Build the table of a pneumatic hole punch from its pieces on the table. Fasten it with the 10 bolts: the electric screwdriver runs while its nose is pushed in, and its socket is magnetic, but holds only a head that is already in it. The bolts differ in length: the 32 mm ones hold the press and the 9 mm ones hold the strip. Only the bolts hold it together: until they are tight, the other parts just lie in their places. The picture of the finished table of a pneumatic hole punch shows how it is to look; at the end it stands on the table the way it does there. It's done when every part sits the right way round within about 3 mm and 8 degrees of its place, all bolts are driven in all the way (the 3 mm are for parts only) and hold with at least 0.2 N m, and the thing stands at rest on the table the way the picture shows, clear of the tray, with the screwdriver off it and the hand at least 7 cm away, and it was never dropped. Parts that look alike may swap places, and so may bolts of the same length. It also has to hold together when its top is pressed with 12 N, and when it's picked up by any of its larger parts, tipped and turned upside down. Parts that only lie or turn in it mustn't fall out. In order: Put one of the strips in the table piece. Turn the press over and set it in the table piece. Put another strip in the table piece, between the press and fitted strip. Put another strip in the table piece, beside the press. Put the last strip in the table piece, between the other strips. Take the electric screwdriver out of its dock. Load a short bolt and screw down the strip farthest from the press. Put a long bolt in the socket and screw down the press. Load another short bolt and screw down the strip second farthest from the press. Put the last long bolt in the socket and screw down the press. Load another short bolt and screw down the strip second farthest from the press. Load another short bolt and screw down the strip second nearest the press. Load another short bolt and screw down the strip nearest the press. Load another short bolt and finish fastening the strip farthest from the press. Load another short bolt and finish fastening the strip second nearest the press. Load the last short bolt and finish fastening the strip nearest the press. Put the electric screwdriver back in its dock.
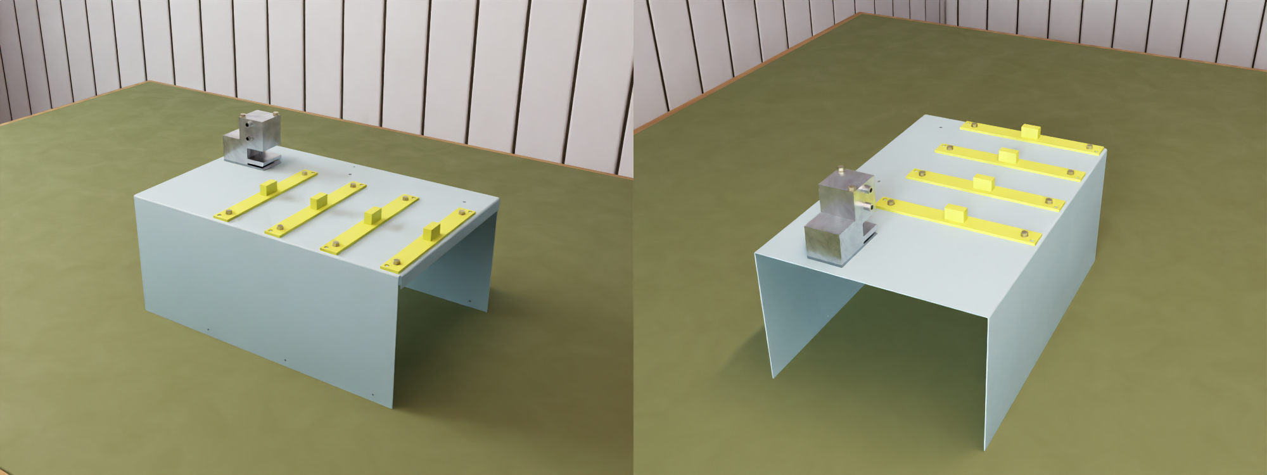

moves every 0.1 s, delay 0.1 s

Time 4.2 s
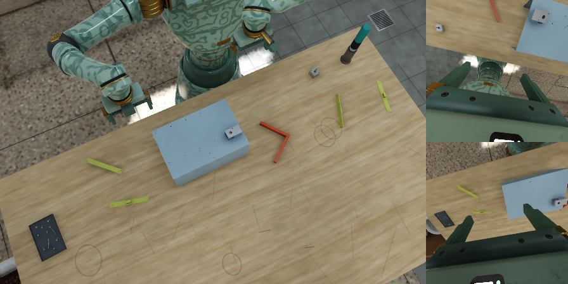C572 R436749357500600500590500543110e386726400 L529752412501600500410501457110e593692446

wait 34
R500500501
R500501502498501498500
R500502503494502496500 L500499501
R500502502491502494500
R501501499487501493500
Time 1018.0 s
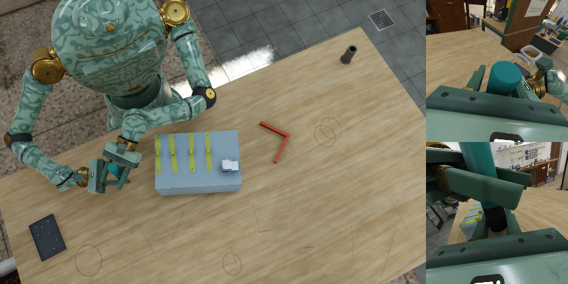C572 R426793319600502506506501400034e316810358 L415779307462538416409500541056e490789391

hold
L500498502
L501497504
L503495507
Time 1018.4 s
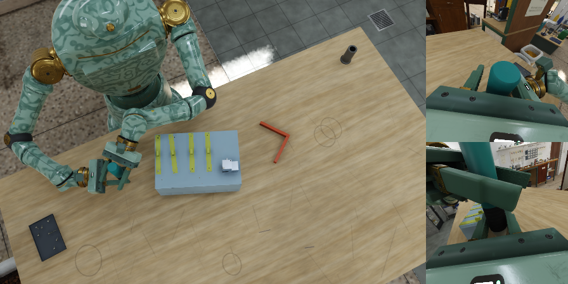C572 R426793319600502506506501400034e316810358 L415779308462538416409501541056e490789391

L505494510
L506493513
L506494514502501499500
L505497511509501496500
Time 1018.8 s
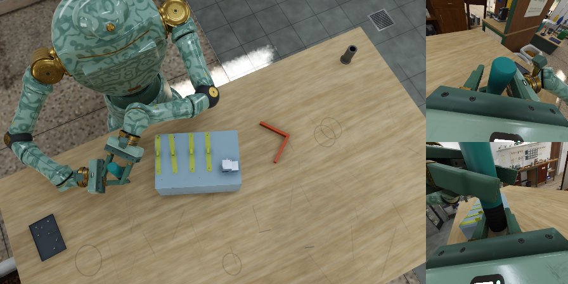C572 R426793319600502506506501400034e316810358 L417777312462539416409500541056e493789392

L503501507516502492500
L501503506520503489500
L501504506521503489500
L501505505521503489500
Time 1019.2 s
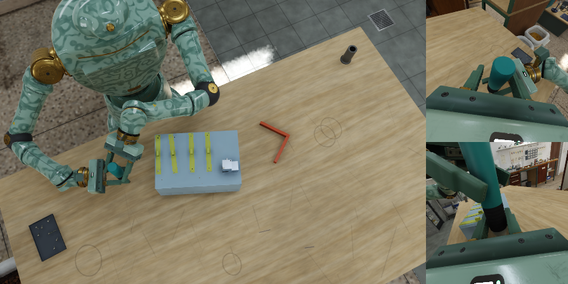C572 R426793319600502506506501400034e316810358 L419778315466561429411501545056e493779390

L501506504521503489500
L501506504519503491500
L500505504515502493500
L500504504510501495500
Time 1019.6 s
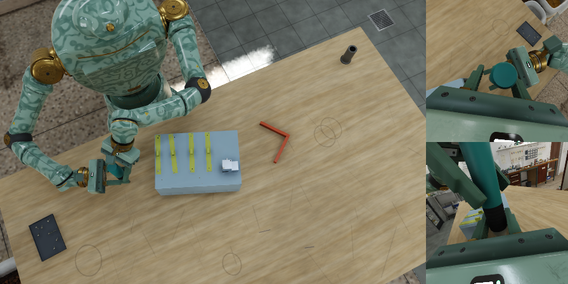C572 R426793319600502506506501400034e316810358 L420781317474585454413500549056e484764386

L500502503507501496500
hold
hold
hold
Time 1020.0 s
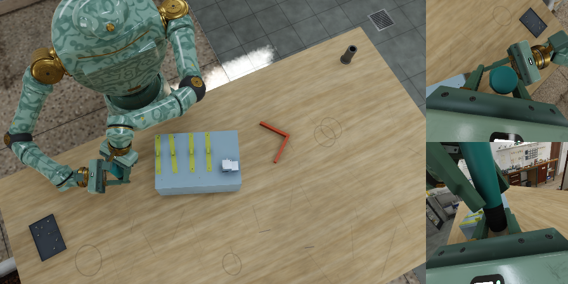C572 R426793319600502506506501400034e316810358 L420782317477588459413500550056e481761385

hold
hold
hold
hold
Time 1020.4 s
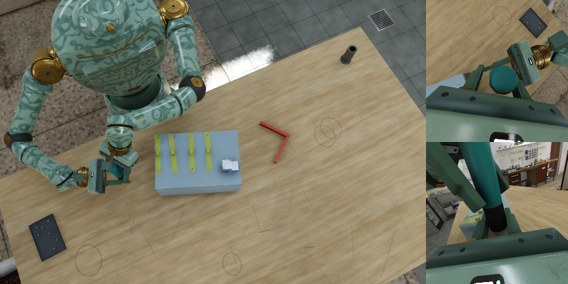C572 R426793319600502506506501400034e316810358 L420782317477588459413500550056e481761385

hold
hold
hold
hold
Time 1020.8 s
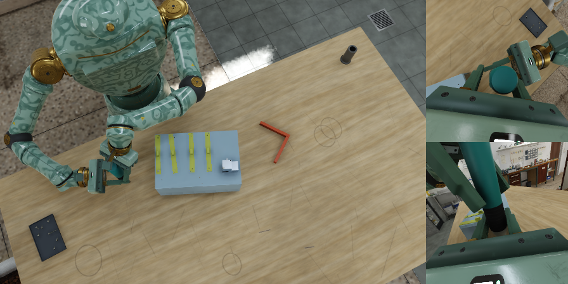C572 R426793319600502506506501400034e316810358 L420782317477588459413500550056e481762385

hold
hold
hold
hold
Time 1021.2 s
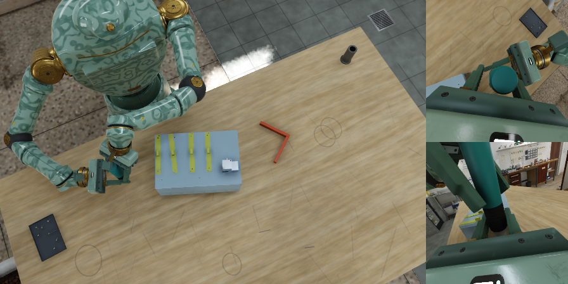C572 R426793319600502506506501400034e316810358 L420782317477588459413500550056e481762385

hold
hold
hold
hold
